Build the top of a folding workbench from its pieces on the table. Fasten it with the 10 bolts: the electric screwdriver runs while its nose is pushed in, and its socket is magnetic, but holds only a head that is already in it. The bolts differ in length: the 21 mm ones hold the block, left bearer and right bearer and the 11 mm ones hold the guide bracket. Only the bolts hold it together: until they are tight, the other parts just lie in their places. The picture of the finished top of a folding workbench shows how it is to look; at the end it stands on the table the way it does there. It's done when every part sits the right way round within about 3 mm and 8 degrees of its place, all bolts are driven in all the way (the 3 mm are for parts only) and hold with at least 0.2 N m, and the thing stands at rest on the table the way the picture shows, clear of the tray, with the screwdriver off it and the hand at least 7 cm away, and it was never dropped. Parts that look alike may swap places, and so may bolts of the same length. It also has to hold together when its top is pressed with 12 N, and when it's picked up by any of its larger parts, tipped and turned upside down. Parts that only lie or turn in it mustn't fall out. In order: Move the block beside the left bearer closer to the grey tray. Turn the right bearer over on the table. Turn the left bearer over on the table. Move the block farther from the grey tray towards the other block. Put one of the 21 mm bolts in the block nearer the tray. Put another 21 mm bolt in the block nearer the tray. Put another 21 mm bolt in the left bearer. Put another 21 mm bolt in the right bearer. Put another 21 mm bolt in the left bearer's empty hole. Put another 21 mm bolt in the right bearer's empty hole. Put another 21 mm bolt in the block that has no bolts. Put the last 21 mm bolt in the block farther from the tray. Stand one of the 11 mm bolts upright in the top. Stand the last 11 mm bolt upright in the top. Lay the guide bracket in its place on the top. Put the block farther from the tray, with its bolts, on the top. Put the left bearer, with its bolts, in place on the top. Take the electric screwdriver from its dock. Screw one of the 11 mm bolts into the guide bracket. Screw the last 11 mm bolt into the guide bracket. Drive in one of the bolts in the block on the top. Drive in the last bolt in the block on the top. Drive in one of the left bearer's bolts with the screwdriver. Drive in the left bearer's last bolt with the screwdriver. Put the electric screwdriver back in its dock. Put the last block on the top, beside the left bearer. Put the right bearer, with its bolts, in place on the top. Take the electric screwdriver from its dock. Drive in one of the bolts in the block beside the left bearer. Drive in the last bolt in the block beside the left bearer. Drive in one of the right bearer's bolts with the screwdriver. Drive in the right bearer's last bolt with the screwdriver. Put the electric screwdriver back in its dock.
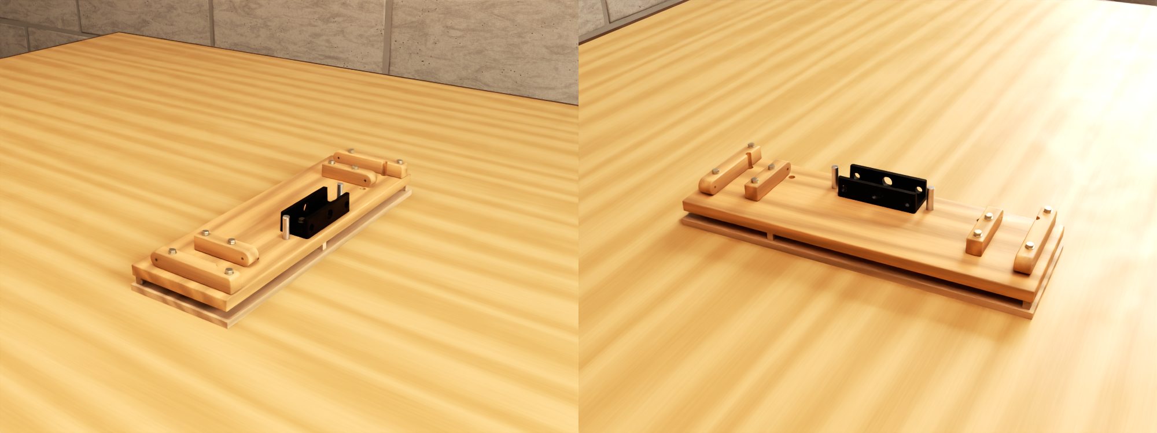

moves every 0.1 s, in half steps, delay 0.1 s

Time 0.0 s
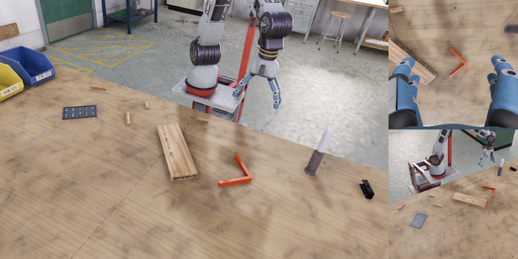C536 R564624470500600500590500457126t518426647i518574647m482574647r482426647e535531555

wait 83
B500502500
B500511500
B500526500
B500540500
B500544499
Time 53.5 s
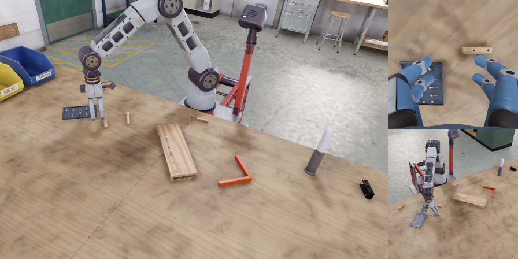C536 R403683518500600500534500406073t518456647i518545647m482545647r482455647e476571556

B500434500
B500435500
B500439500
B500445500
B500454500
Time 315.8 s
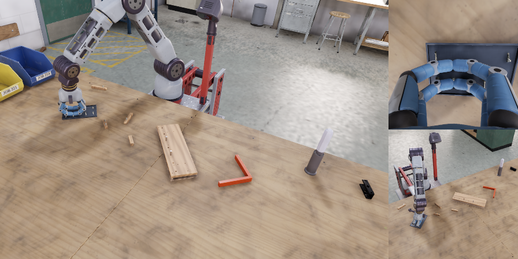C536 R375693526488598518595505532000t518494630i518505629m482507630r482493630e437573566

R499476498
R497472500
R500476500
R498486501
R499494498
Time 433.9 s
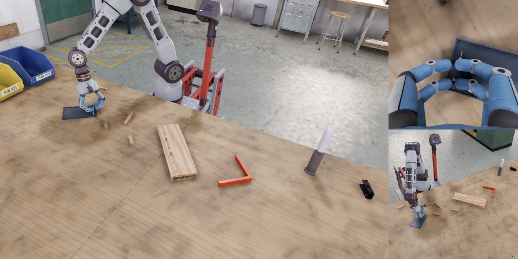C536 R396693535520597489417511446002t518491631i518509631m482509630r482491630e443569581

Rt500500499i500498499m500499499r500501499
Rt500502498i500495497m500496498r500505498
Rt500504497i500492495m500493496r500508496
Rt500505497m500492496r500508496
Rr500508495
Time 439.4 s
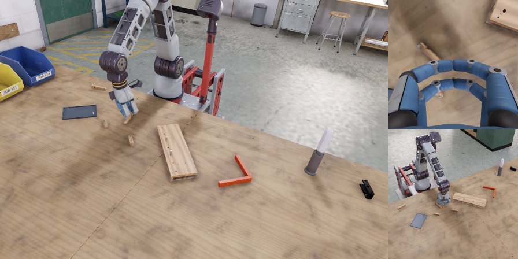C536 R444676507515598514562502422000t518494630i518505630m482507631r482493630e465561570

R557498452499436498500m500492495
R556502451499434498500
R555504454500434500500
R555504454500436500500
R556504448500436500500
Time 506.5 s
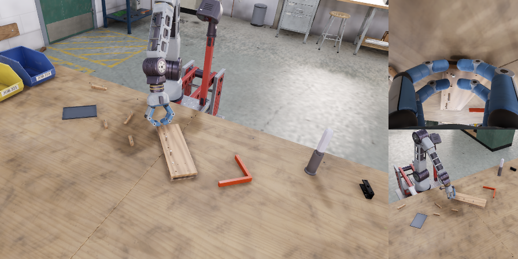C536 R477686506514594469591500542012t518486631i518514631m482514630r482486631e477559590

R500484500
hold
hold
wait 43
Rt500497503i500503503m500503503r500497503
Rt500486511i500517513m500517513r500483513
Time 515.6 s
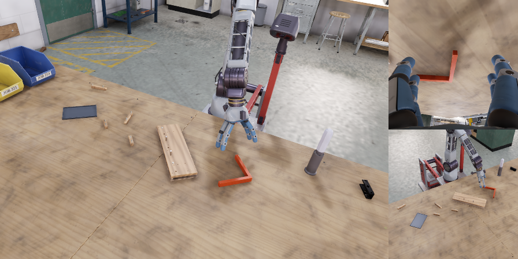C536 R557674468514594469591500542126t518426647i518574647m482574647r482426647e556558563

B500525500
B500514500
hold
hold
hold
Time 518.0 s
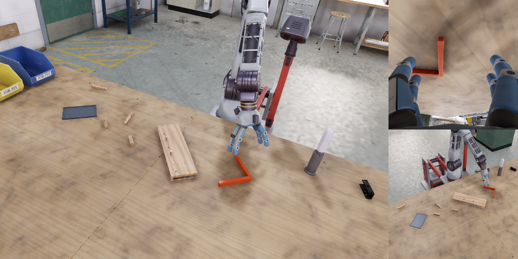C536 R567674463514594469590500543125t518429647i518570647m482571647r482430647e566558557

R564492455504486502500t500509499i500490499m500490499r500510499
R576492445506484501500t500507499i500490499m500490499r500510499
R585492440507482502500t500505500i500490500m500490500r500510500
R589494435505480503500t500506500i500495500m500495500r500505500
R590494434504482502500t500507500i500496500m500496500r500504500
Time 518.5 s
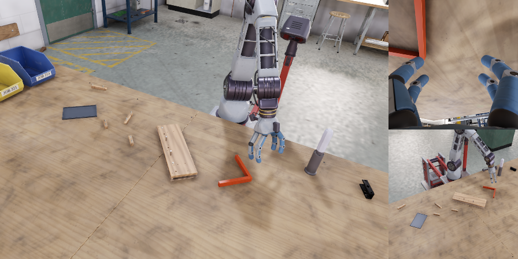C536 R586672449516596476583500556094t518443647i518553647m482553646r482447647e570561541

R587496436504482502500t500500501i500494500m500493500r500506500
R585494440505482503500t500501501i500489500m500489500r500511500
R582494440504482505500t500503500i500490500
R581494438502482503500t500503499i500503500m500504500r500497500
R583496437504482502500i500507500r500493500
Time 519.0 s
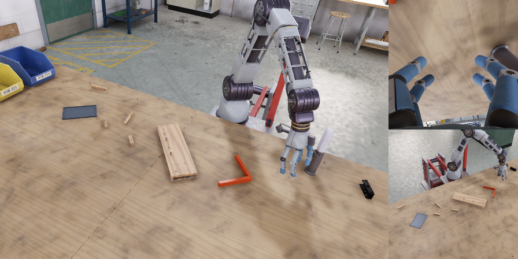C536 R606671434515597483574500568080t518447647i518544647m482544646r482456647e576565526

R586498437505480503500
R588498443504480505500
R589500458504480505500
R588502476504478505500
R589508496505474506500
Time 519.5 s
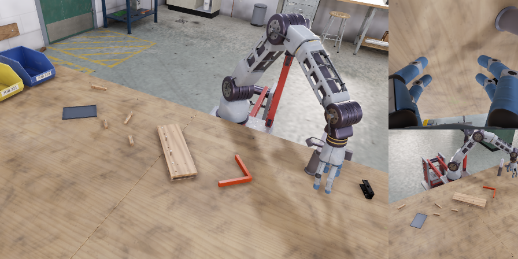C536 R631670419513599491559500581085t518449646i518550647m482551646r482450647e591578506

R588514517503470508500
R589518529505468509500
R591518535505468509500
R590522536503468510500
R585524537503468510500
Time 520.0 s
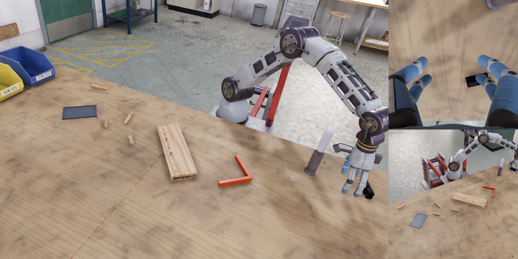C536 R654674424507600498535500594086t518449646i518550647m482551646r482450647e605585503

R574528533502472509500
R560528527502476506500
R541522519501484504500
R523516510500492503500
R509510505
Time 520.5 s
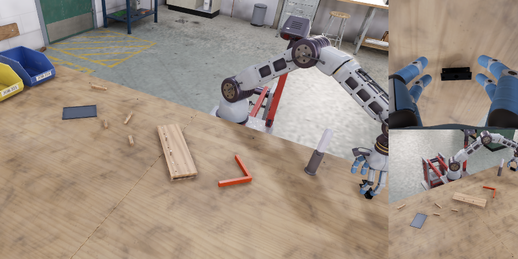C536 R669680431500600500515500599086t518449646i518550647m482551646r482450647e614591503

hold
R500500500
hold
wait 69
R502502499
R504504499500498500500
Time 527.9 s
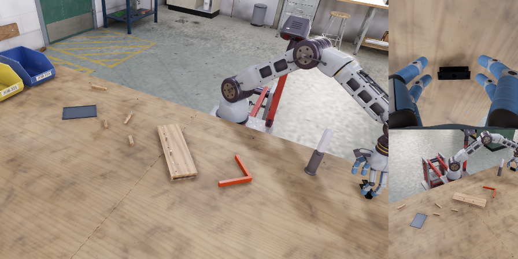C536 R671682431500600500514500599086t518449646i518550647m482551646r482450647e615591503

R510508500
R517514499
R519520498
R512522498
R504522499
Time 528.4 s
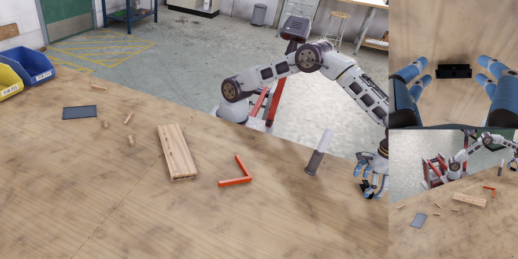C536 R674685431500600500513500599086t518449646i518550647m482551646r482450647e617594501

R503516500
R501512502
R501506502
hold
hold
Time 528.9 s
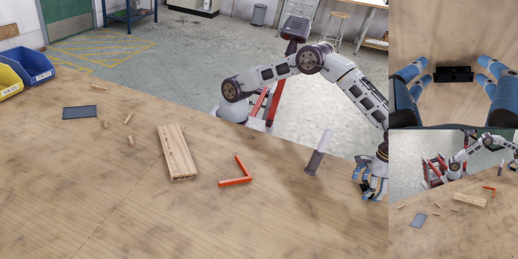C536 R675688431500600500513500599086t518449646i518550647m482551646r482450647e618595501

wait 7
R500506500
R500508500
R500508500
hold
hold
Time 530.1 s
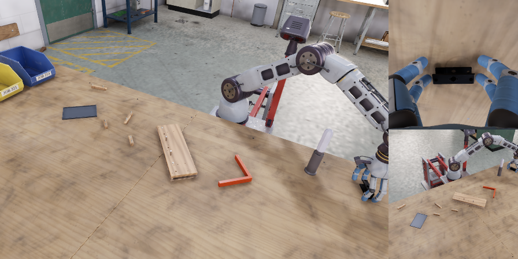C536 R675690431500600500513500599086t518449646i518550647m482551646r482450647e618595500

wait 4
Rt500504500i500499500m500499500r500501500
Rt500507500i500496500m500495500r500504500
R497500500t500510500i500492500m500492500r500508500
Rt500510500i500490500m500489500r500510500
Ri500489500m500488500r500511500
Rt500505500i500488500m500498500r500512500
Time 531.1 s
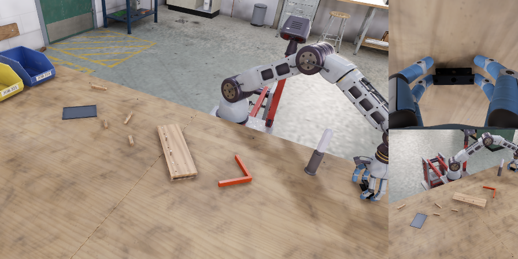C536 R674690431500600500513500599066t518460646i518542647m482543646r482457647e618595500

Rt500506500i500488500m500501500r500499500
Rt500509500i500488500r500499500
Rt500511500i500488500
Rt500511500i500488500
Rt500511500i500489500
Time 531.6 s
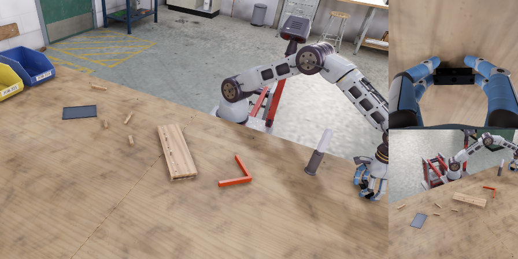C536 R674690431500600500513500599037t518472646i518525647m482545646r482457647e618595500

Rt500511500i500495500
Rt500505500i500495500
Rt500502500i500499500r500501500
Rt500501499i500494498m500493500r500506500
Rt500505498i500490496m500488499r500512499
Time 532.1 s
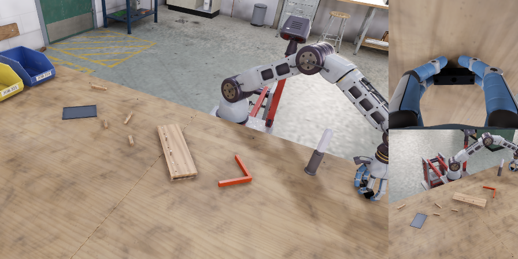C536 R674690431500600500513500599018t518483646i518516647m482545646r482457647e618595500

Rt500505498i500490496m500487499r500512499
hold
hold
Ri500499500
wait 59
R500498500
R502492499
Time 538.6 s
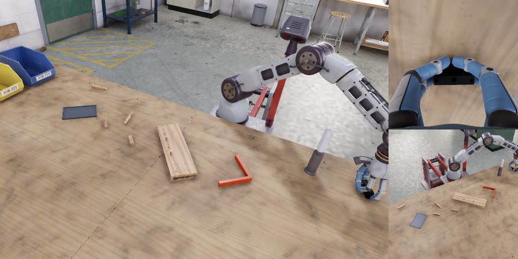C536 R674690431500600500513500599003t518488644i518506643m482543646r482459647e618595501

R503482500
R500466503
R494452505
R485440507
R476434509501498502500
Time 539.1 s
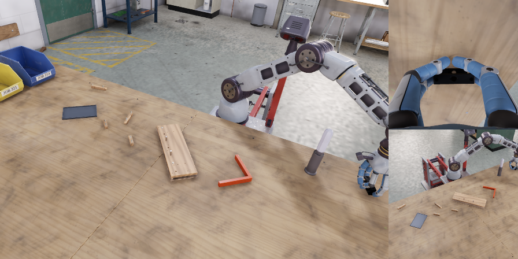C536 R674683432500600500513500599003t518488644i518506643m482543646r482459647e617593502

R465432510501498504500
R457434511501498504500
R453434512501498504500
R452434513501496504500
R451430516
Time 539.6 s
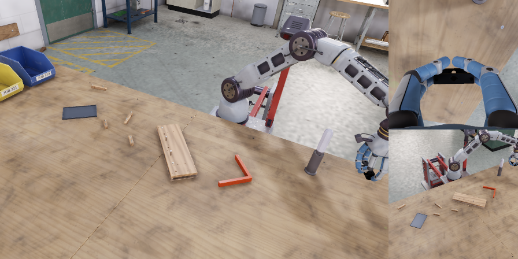C536 R665666434497600500511500599003t518488644i518506643m482543646r482459647e610584508

R450428517501498504500
R448428515501498504500
R451430516501498504500
R454430516501498504500
R455432518501498504500
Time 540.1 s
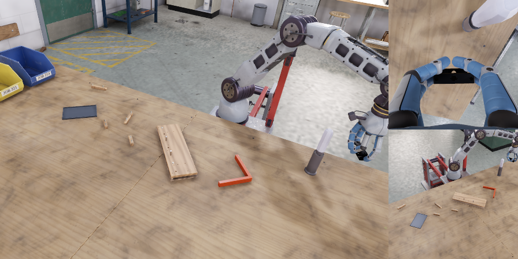C536 R651648439494600500509500600003t518488644i518506643m482543646r482459647e601576516

R454438516501500507500
R451446516500504510500
R444460516502512516500
R434474517505520519500
R429492513506528523500
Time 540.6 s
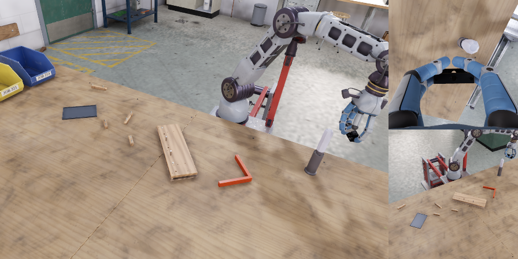C536 R638632443487599501512500599003t518488644i518506643m482543646r482459647e595571522

R427502512505532526500
R428508509507534528500
R428510509508534527500
R425510508511534527500
R426510510513534526500
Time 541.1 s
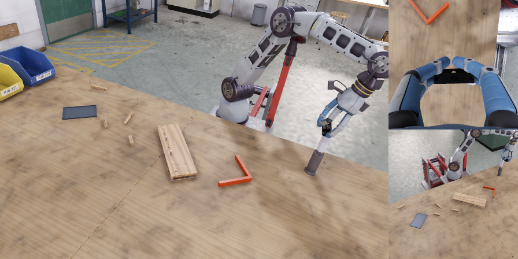C536 R618632447467593514539500592003t518488644i518506643m482543646r482459647e592570520

R429516507514532524500
R435522511516530523500
R444534516519524524500
R452544523519520524500
R461554531517514522500
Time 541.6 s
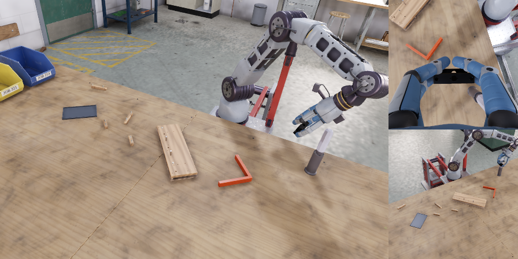C536 R600637451455581537563500577003t518488644i518506643m482543646r482459647e590573513

R468562533519512521500
R473562537519510521500
R473562534519510521500
R473560534521510519500
R472564532521512519500
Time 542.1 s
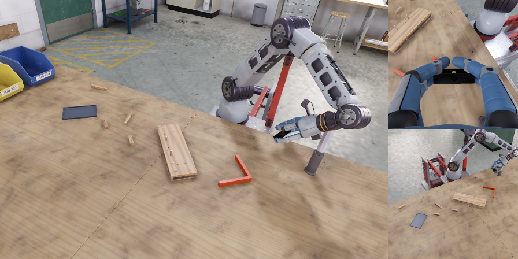C536 R591652461446564555572500570003t518488644i518506643m482543646r482459647e591577507

R470564534521512519500
R470566534522510518500
R473566534521510517500
R473564534521510517500
R472564530520510515500
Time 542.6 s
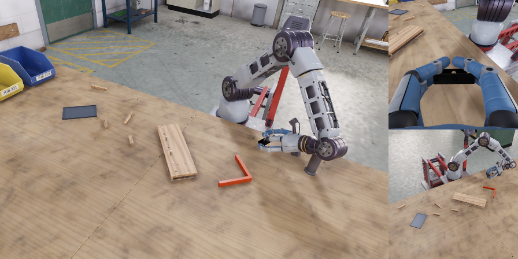C536 R584669470443542571578500562003t518488644i518506643m482543646r482459647e593586496

R475564523517508512500
R484556515511506507500
R490546510507504505500
R495532504
R499520498
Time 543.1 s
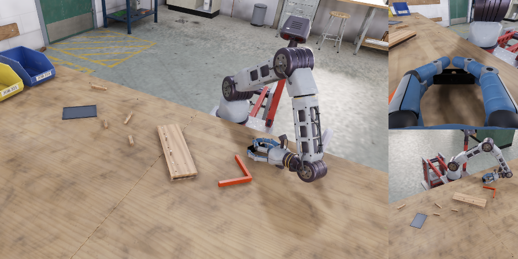C536 R579684476445526579582500557003t518488644i518506643m482543646r482459647e593597486

R502508499
hold
hold
hold
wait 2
R500500500
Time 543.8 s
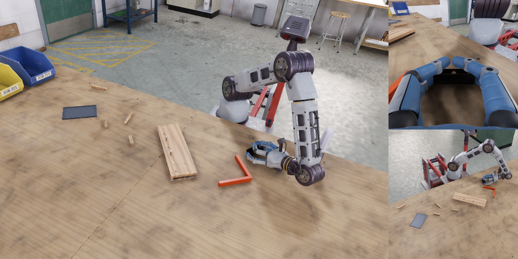C536 R579687476445526579582500557003t518488644i518506643m482543646r482459647e594598484

R500502500
R500504500
R500504500
R500504500
hold
R500502500
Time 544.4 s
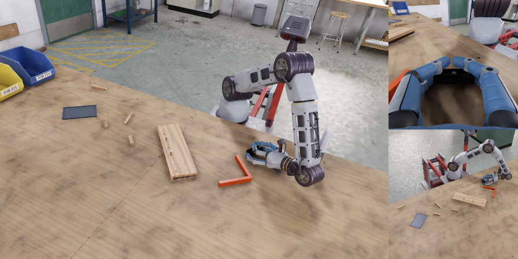C536 R579688476445526579582500557003t518488644i518506643m482543646r482459647e594599484

hold
hold
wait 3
Rt500499500i500501500m500489499
Rt500490502i500513503m500494500r500505499
Rt500473503i500532505m500502500r500496500
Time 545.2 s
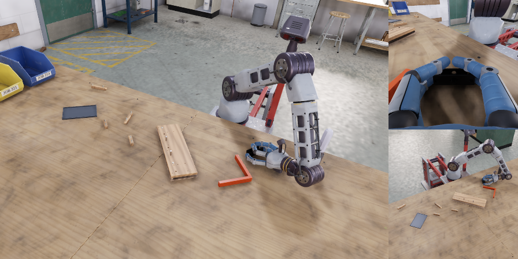C536 R579688476445526579582500557004t518487644i518507643m482543646r482459647e594599484

Rt500465502i500541503m500507500r500491500
Rt500472500i500533501m500508500r500491500
hold
Ri500508499m500503500r500497500
hold
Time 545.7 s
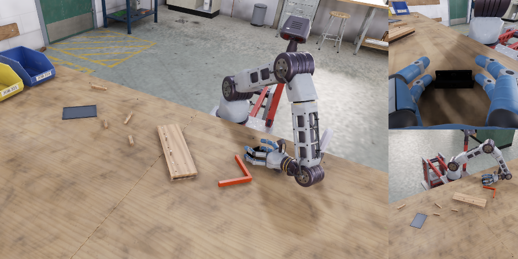C536 R579688476445526579582500557081t518451647i518548647m482550647r482450647e594599484

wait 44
R500498500t500504500i500498500m500498500r500501500
R500494497t500508500i500495500m500495500r500505500
R500488497499502498500t500511500i500491500m500491500r500508500
R499482498495508497500t500510500i500489500m500489500r500511500
R496478498489516493500t500506500i500488500m500488500r500512500
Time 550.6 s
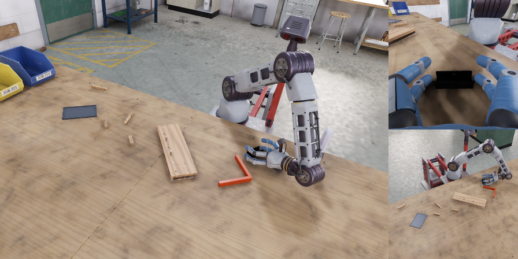C536 R579686476446527580583500556071t518458646i518545647m482545647r482454647e592597485

R496480498480528488500t500505500i500488500m500488500r500512500
R496484498472538487500t500504500i500495500m500494500r500511500
R494488499466544486500t500504500i500495500m500495500r500505500
R494492499462548487500t500505500i500496500m500496500r500504500
R496492501460550491500t500501500i500499500m500499500
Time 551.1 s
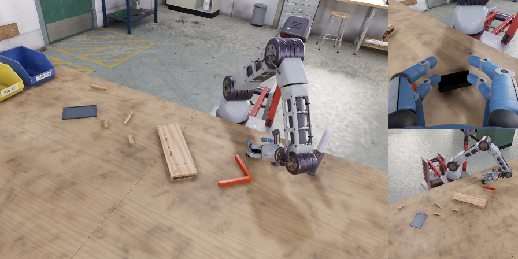C536 R578683475471547583595500532052t518465647i518534647m482533647r482468647e582588491

R496494501459548494500t500504500i500494499m500494499r500508499
R496494501459548497500t500508498i500488497m500488497r500513497
R497494502459548499500
R498496504460550504500t500499501i500503501m500503501r500495501
R498496504459550509500
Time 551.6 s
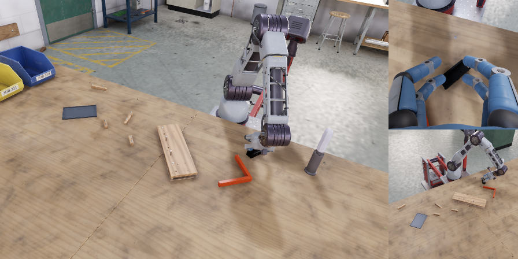C536 R578682475507576565599500488032t518474645i518522644m482522644r482479645e570574507

R497496505462548513500t500496501
R499494506461548515500t500499500
R502496506464548519500
R502498506466548522500
R502500506469548525500e506486587
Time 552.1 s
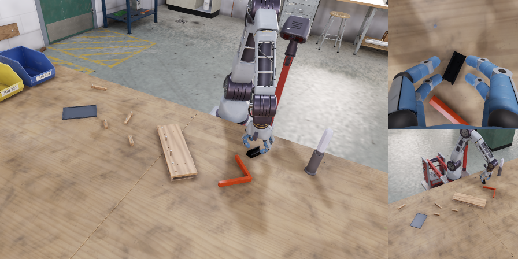C536 R579682476517594528584501446044t518470647i518530647m482530647r482470647e567563531

R504500505471546525500
R504504502477536523500
R503508500484528518500
R503510500490516510500
R501510502497508505500
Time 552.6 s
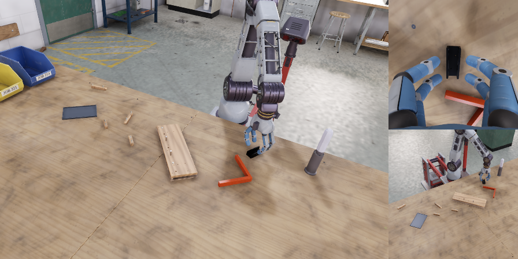C536 R579683476502600502559500419044t518470647i518530647m482530647r482470647e569560547

hold
hold
hold
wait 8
R500504500
R500510500
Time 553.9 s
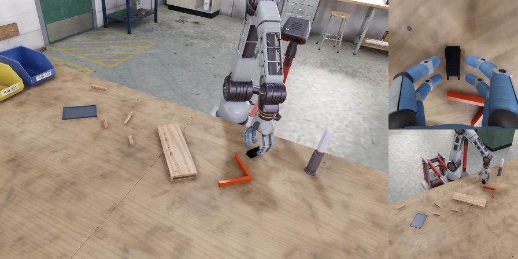C536 R579684476500600501556501417044t518470647i518530647m482530647r482470647e569560547

R500518500
R498524501
R500522503
R501516502
R503510500
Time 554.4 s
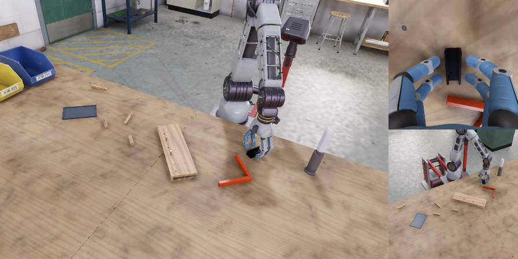C536 R579689476500600501556501417044t518470647i518530647m482530647r482470647e570561544

hold
R500500500
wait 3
R499500498
R497504500
R497508500e500508500
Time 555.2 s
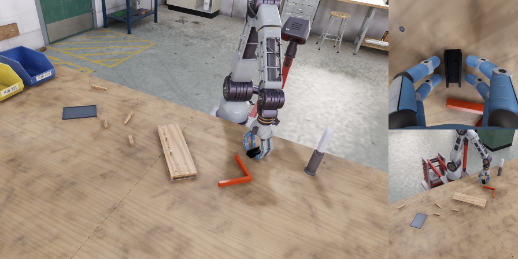C536 R579690476500600501556500417044t518470647i518530647m482530647r482470647e570561543

R500508500
hold
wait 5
Rt500502500i500498500m500498500r500503500
Rt500506500i500494500m500494500r500506500
Rt500509500i500491500m500491500r500510500
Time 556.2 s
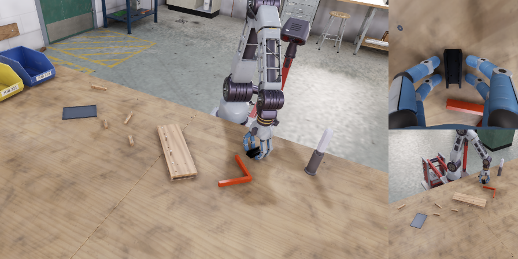C536 R579691476500600500556500417042t518471647i518529646m482529646r482470647e570562543

Rt500511500i500489500m500489500r500512500
Rt500502499i500497499m500498499r500503499
R500502500t500505498i500493498m500493498r500507498
Rt500508497i500489496m500489496r500511496
Rr500510497
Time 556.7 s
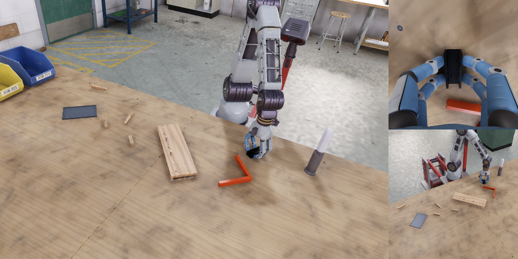C536 R579691476500600500556500417026t518480646i518521646m482521646r482479646e570562543

Rt500507498
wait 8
R500496500
R500488500
R500474500
R500460500
R494452499500498500500
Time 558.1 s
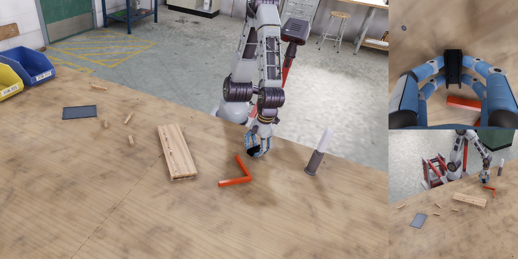C536 R579686476500600500556500417025t518480646i518521646m482521646r482479646e569561547

R488454497500494500500
R475460497500490500500
R463470499500486500500
R452480497500480500500
R443488496501478502500
